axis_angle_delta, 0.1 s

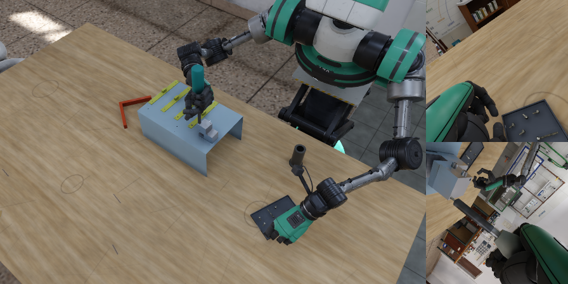R 657 -197 298, 98 16 -11, -18 97 -15, 0, tips 16 49 121, 24 46 124, 5 37 119, -10 39 73, -22 37 71. L 688 145 45, -7 -21 -97, -95 30 0, 3, tips 18 -34 106, 18 -60 108, 6 -44 74, -10 -40 66, -22 -39 59. Base. Camera 1146 260 1013, -50 -38 -78, -60 80 -1

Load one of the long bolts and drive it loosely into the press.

right position: 0.1 0.0 -0.4; rotation: 0.36 -0.93 -0.01 0.6; thumb: 1.4 2.8 -1.8; index: -1.0 -2.5 -1.6; middle: -0.1 -0.6 -0.4; ring: 0.0 0.1 -0.8; little: 0.2 0.2 -1.1
left position: 0.1 0.0 0.0; rotation: 0.26 0.96 0.00 0.1; gripper: 0.2; thumb: 0.0 0.0 -0.1; index: 0.0 0.0 0.0; middle: 0.0 0.0 0.0; ring: 0.0 0.0 0.0; little: 0.0 -0.1 -0.1
base: 0.0 0.0 0.0
